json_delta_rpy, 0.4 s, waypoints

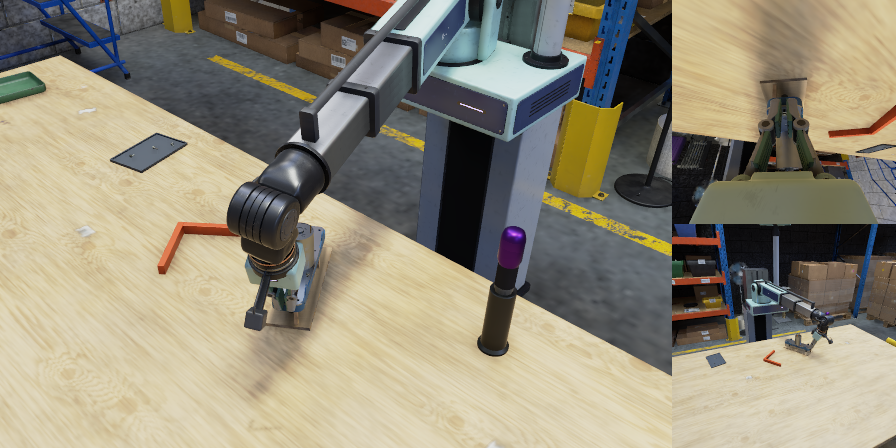R 666 163 64, -30 -20 -93, 53 -85 2, 6. Base. Camera 1169 743 753, -59 -56 -58, -69 73 0

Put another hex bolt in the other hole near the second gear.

{"arm": {"position": {"x": -2.9, "y": 4.2, "z": -1.9}, "rotation": {"roll": 0.4, "pitch": -0.2, "yaw": 0.4}, "grip": 0.00}, "base": {"forward": 0.0, "left": 0.1, "turn_left": 0.0}}
